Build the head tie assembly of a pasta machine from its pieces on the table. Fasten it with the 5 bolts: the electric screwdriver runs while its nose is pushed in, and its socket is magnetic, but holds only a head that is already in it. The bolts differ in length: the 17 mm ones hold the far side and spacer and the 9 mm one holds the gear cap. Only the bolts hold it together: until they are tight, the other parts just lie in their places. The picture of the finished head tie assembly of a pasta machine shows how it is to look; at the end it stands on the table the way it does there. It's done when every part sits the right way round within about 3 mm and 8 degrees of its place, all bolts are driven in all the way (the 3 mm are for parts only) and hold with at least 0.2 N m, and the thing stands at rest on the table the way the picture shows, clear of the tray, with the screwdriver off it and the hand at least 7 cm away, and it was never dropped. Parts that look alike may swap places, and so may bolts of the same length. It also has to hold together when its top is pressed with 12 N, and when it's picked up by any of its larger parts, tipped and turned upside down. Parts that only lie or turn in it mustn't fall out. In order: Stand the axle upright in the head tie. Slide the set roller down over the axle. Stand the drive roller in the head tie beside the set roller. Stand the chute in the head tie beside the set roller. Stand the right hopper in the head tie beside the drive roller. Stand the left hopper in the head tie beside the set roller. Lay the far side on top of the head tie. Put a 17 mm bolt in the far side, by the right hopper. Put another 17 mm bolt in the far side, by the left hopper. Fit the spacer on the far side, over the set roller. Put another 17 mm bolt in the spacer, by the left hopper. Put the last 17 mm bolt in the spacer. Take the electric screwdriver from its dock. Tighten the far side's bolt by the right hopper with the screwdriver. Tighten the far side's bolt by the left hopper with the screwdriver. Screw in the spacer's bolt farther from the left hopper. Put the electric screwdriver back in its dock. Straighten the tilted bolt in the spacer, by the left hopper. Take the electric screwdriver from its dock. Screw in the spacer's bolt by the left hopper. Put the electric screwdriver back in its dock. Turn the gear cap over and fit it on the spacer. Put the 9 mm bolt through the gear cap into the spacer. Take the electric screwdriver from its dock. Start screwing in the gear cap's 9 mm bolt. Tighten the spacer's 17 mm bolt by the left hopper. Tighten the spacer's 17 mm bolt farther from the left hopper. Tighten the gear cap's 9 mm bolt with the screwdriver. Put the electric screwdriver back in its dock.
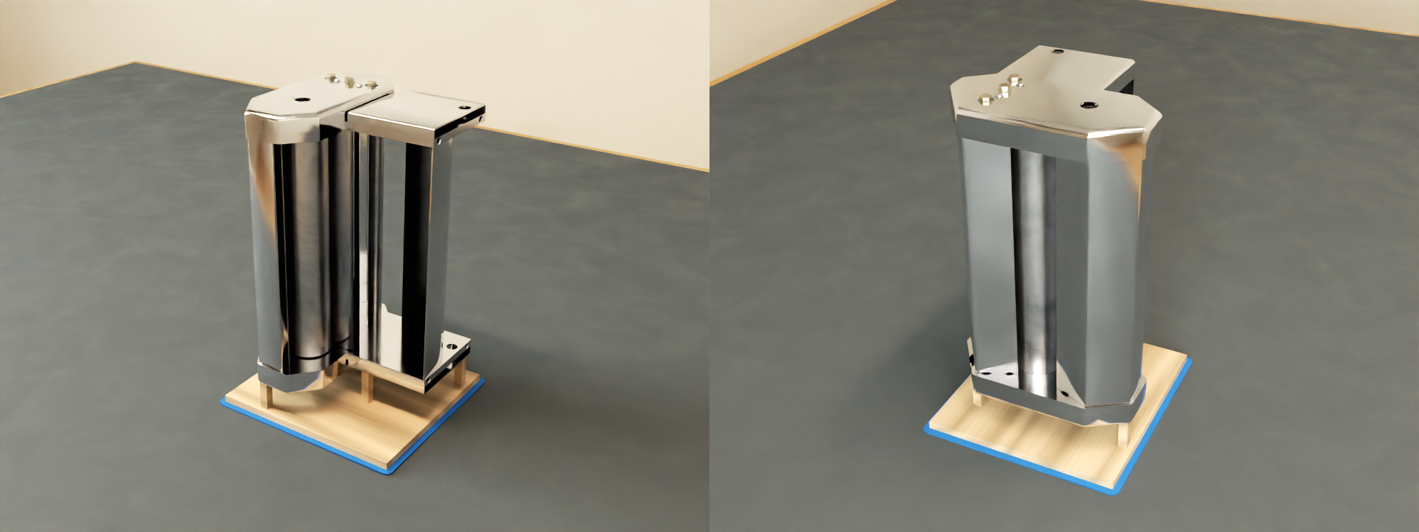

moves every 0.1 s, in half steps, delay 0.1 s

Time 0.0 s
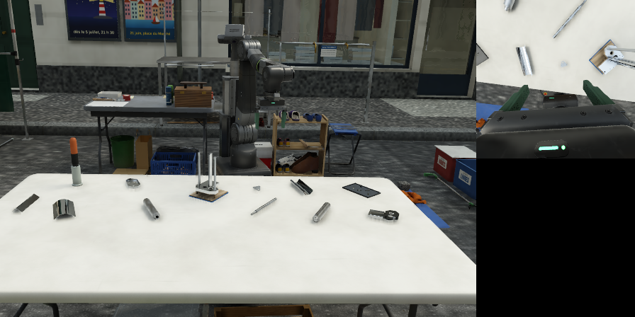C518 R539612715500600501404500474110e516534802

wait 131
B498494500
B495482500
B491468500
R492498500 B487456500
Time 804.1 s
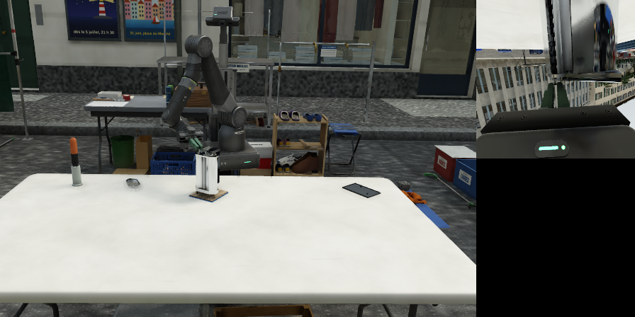C518 R463631694547523415587501549006e457528769

hold
hold
hold
hold
hold
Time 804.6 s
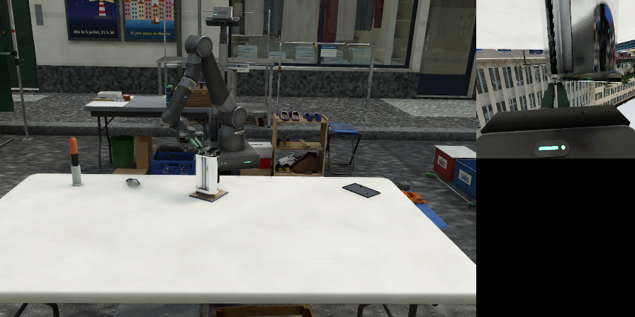C518 R463631694547523415587501549006e457528769

hold
hold
hold
hold
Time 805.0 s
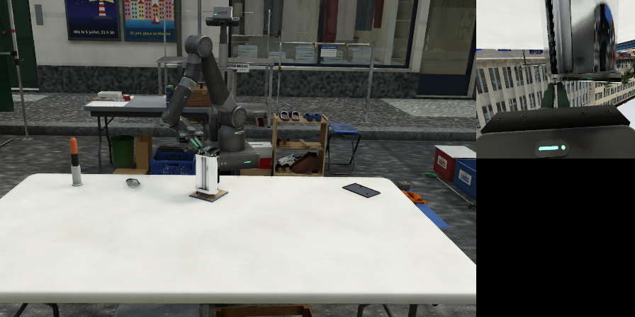C518 R463631694547523415587501549006e457528769

hold
hold
hold
hold
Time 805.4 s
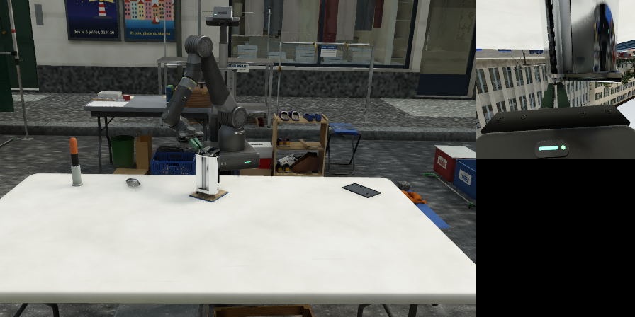C518 R463631694547523415587501549006e457528769

hold
hold
hold
hold
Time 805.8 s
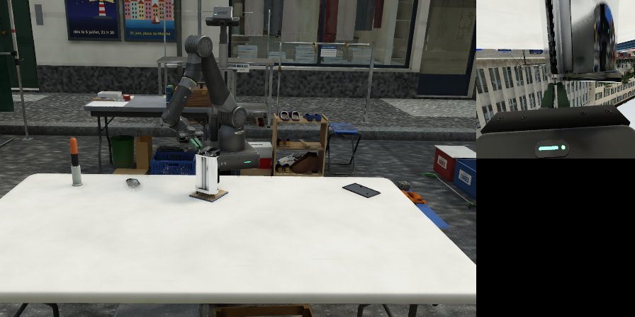C518 R463631694547523415587501549006e457528769

hold
hold
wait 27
R502502500
hold
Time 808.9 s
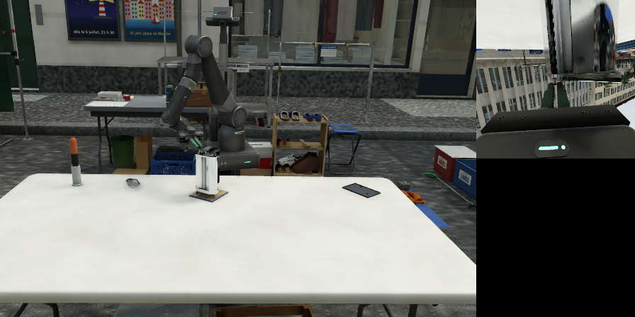C518 R463631694547523415587501549006e457528769

R504500500
R504502502
hold
R502500504
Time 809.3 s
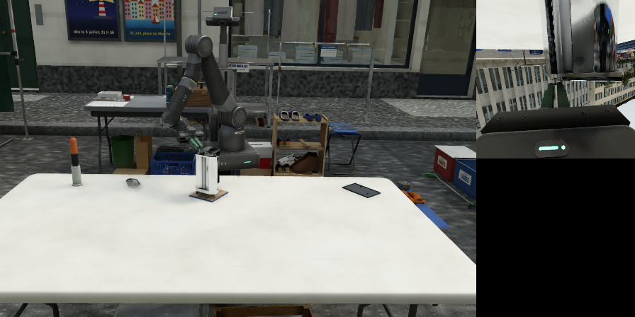C518 R463631694547523415587501548006e457528769

R500500504
R500502502
R500502500
R500502498
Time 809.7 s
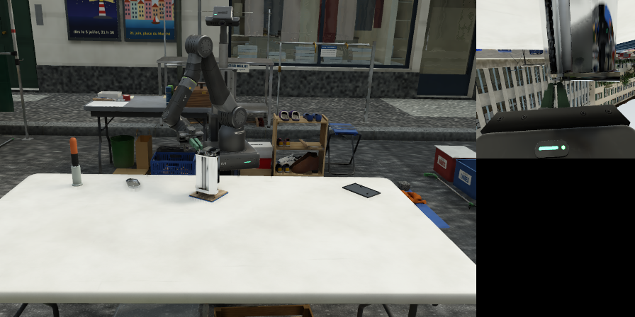C518 R463631694547523415587501549006e457528769

hold
R504500498
hold
R506500500
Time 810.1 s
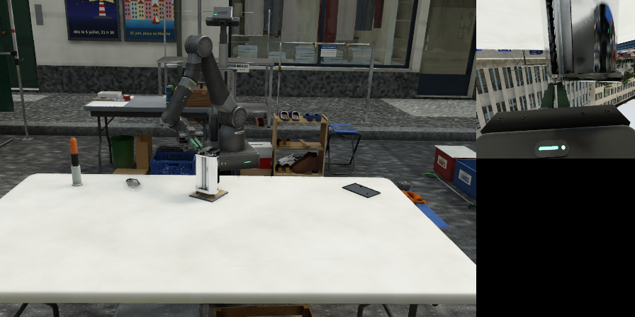C518 R463631694547523415587501549006e457528769

R506502504
hold
R502500504
R500500504
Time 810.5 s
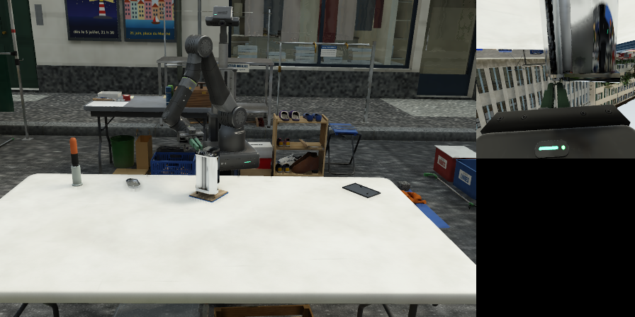C518 R463631694547523415588501548006e457528769

R498500502
R498502500
R500500498
R502500496
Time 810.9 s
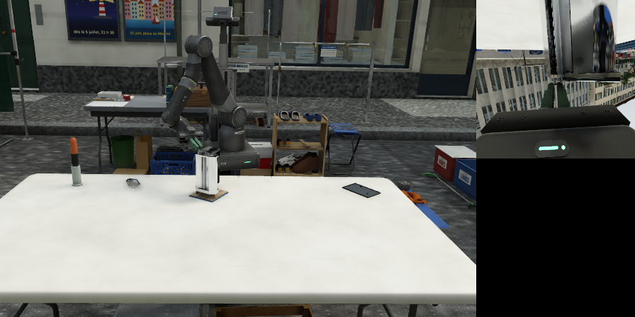C518 R463631695547523415587501549006e456529769

R504500496
hold
R502500502
R500500504
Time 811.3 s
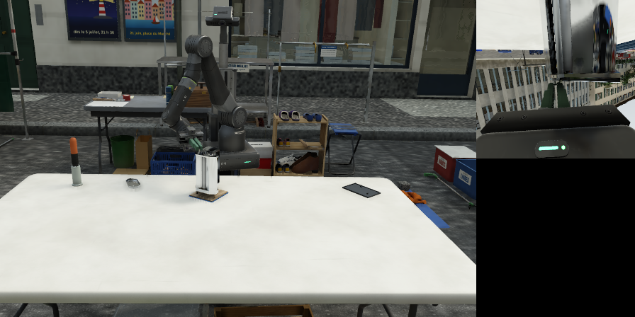C518 R463631694547523415587501549006e457529769

hold
hold
R502502502
hold
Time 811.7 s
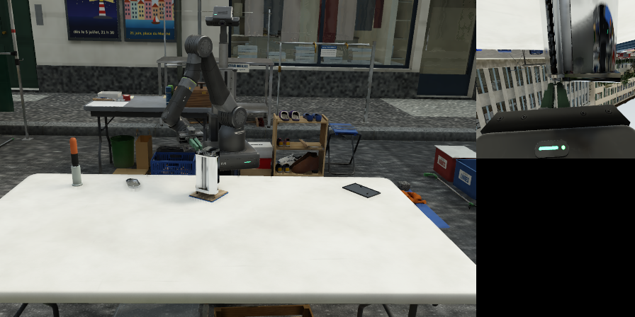C518 R463631694547523415587501549006e456529769

hold
hold
hold
hold
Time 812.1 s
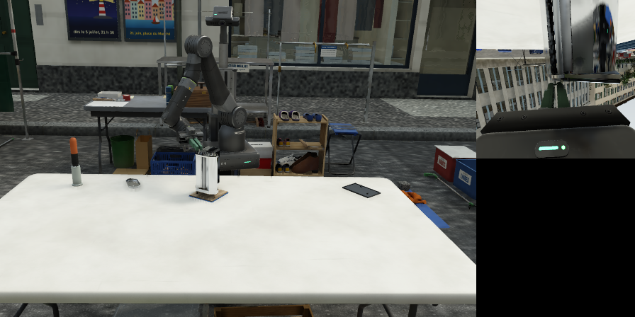C518 R463631694547523415587501549006e456529769

hold
hold
hold
hold
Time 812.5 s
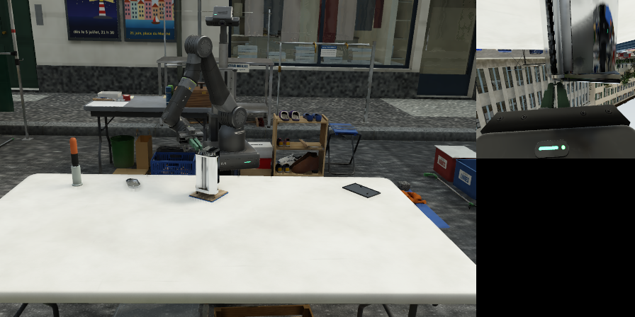C518 R463631694547523415587501549006e456529769

hold
hold
hold
hold
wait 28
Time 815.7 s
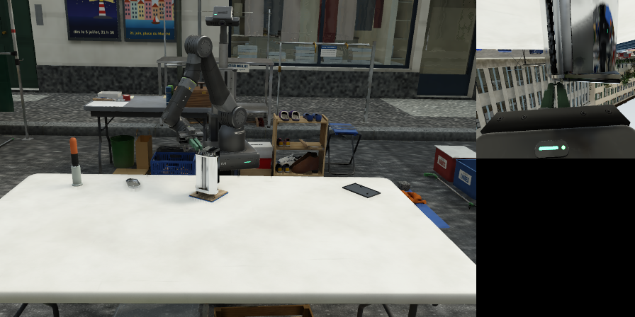C518 R463631694547523415587501549006e456529769

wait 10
R502502500500500500515
R502502500500500500503
hold
R502502500502500502500
hold
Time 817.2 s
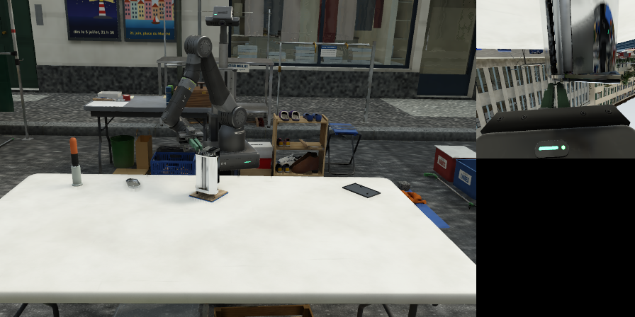C518 R463631694547522415587501549008e456529769

R502498502
hold
hold
R500498500500500500503
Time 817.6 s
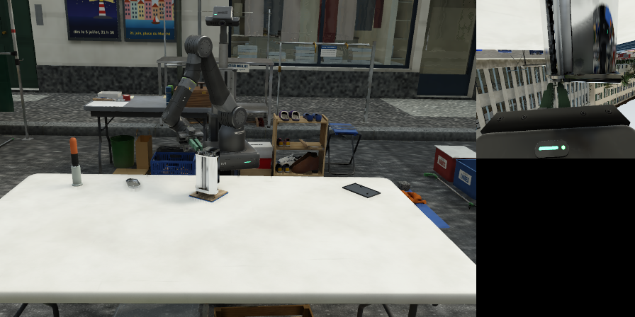C518 R463631694547523415587501549008e456529769

hold
R502496502500500500537
R502486504
R500474506
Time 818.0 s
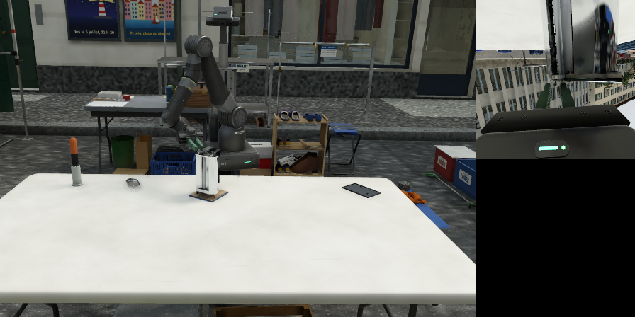C518 R463631694547523415587501549030e457528769

R493468516506502504500
R488470527515502509500
R482480537521500513500
R479492541525500512500
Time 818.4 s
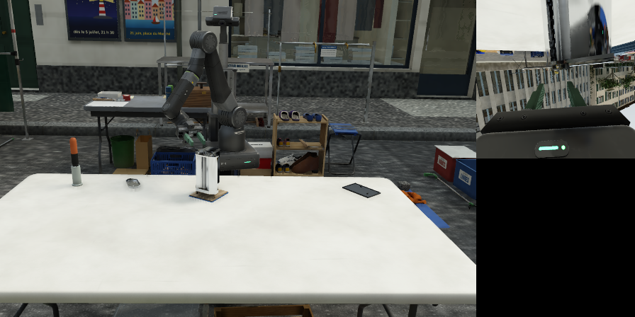C518 R461625697546529416588501548045e463523777

R477498542519500511500
R480500537510500507500
R489500523
hold
